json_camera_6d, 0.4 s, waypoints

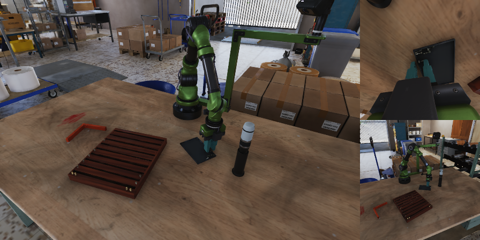R 130 120 851, -3 81 59, -91 22 -35, 20. Camera 586, 1 -84 -54
{"arm": {"position": [0.130, 0.120, 0.851], "rotation": [0.409, 0.545, -0.732, -0.912, 0.218, -0.347], "gripper": 0.020}}

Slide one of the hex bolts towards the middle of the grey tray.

{"arm": {"position": [0.130, 0.121, 0.853], "rotation": [0.409, 0.540, -0.736, -0.912, 0.219, -0.347], "gripper": 0.014}}
